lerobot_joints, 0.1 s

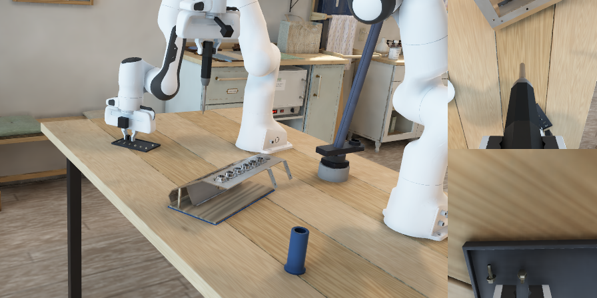R joints -48 28 18 140 -31 16 -33, 485 -552 21, 0 1 -100, -51 86 0, 9. L joints 10 26 59 88 -22 78 -20, 412 -181 394, 0 0 -100, 100 0 0, 28. Camera 1229 1119 595, -54 -78 -31, -83 55 8
{"right_j1.pos": -48.1, "right_j2.pos": 27.5, "right_j3.pos": 18.4, "right_j4.pos": 140.0, "right_j5.pos": -30.8, "right_j6.pos": 16.1, "right_j7.pos": -32.6, "right_grip.pos": 12, "left_j1.pos": 9.8, "left_j2.pos": 25.5, "left_j3.pos": 58.5, "left_j4.pos": 88.2, "left_j5.pos": -21.9, "left_j6.pos": 78.3, "left_j7.pos": -19.9, "left_grip.pos": 35}

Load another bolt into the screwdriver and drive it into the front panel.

{"right_j1.pos": -47.9, "right_j2.pos": 27.8, "right_j3.pos": 18.1, "right_j4.pos": 140.0, "right_j5.pos": -31.0, "right_j6.pos": 15.9, "right_j7.pos": -32.4, "right_grip.pos": 12, "left_j1.pos": 9.8, "left_j2.pos": 25.5, "left_j3.pos": 58.5, "left_j4.pos": 88.0, "left_j5.pos": -21.9, "left_j6.pos": 78.5, "left_j7.pos": -19.9, "left_grip.pos": 0}
